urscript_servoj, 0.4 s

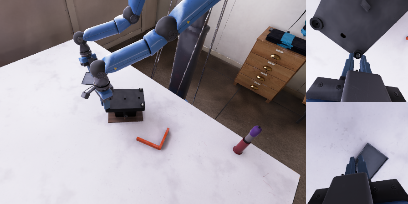R joints 27 12 65 18 -86 -117, 451 -330 44, 2 34 -94, 100 -6 0, 10. L joints -24 45 28 0 -73 -168, 602 -21 123, 0 0 -100, 21 98 0, 18. Torso joints 804. Base. Camera 935 495 835, -54 -38 -75, -65 75 9
servoj([0.4787, 0.2076, 1.1400, 0.3165, -1.4967, -2.0376]) # right
rq_move(229) # right
servoj([-0.4269, 0.7822, 0.4853, 0.0000, -1.2710, -2.9277]) # left
rq_move(205) # left
set_torso([0.804])
set_base([0.000, 0.000, 0.0000])

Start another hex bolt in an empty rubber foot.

servoj([0.4792, 0.2079, 1.1392, 0.3167, -1.4965, -2.0382]) # right
servoj([-0.4194, 0.7612, 0.5234, 0.0026, -1.2889, -2.2642]) # left
rq_move(212) # left
set_base([0.000, 0.000, -0.0001])
